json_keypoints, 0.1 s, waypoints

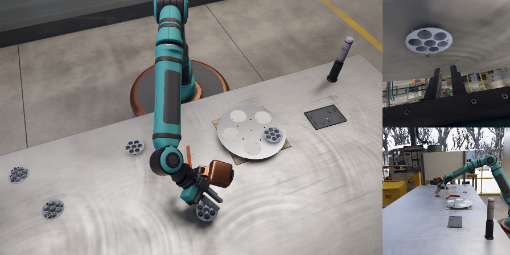R 909 162 64, 31 72 -63, -92 40 0, 18. Base. Camera 1384 87 1046, -63 -1 -78, -2 100 0
{"arm": {"points": [872.6, 76.6, 139.6, 927.0, 154.9, 64.3, 891.9, 170.0, 64.4]}, "base": [0.0, 0.0, 0.000]}

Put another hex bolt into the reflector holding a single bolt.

{"arm": {"points": [818.5, 154.1, 155.0, 871.2, 214.8, 64.2, 840.3, 231.6, 64.3]}, "base": [0.2, -0.8, 0.000]}
